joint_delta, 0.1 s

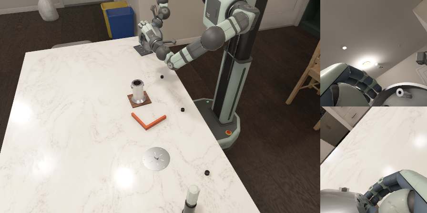R joints 110 40 60 129 24 42 63, 504 -21 1029, 41 89 -20, 64 -44 -63, 6, tips 13 32 103, 19 50 104, 5 51 104, -9 36 47. L joints 99 36 39 96 -66 -14 -61, 506 11 1111, 5 -96 -27, -37 24 -90, 22, tips 12 -20 105, 17 -55 105, 3 -55 105, -10 -56 102. Torso joints 756. Base. Camera 752 1074 1613, -21 -68 -70, -96 29 -1

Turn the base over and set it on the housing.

R501500500500500499501494t502515493i499494498m500493496r500500500 L500500500501500500499496t500500500i500504500m500505500r500505500 B500500500
